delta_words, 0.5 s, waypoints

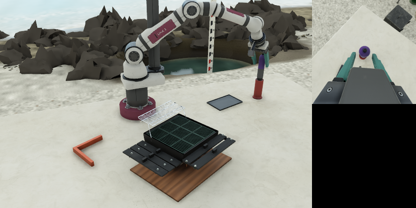R 481 586 1483, 31 87 39, 78 0 -63, 50. Camera 773, -1 47 88, 100 3 0

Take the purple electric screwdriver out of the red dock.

R right 3 down 8 away 3 tipaway 0
